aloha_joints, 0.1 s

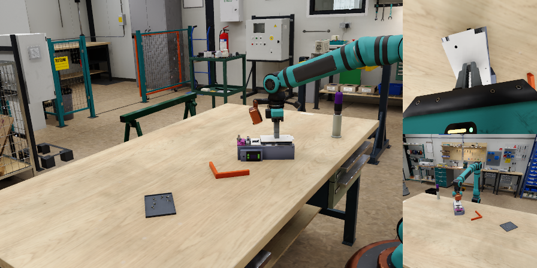R joints 18 2 109 -2 70 -40, 624 -190 853, -2 -1 -100, -37 93 0, 7. Base. Camera 182 1325 1361, 45 -84 -30, -89 -45 -5
[0.315, 0.035, 1.901, -0.029, 1.223, -0.693, 0.06, 0.000, 0.000, 0.000]

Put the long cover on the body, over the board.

[0.314, 0.036, 1.909, -0.029, 1.211, -0.692, 0.00, 0.000, 0.000, 0.000]
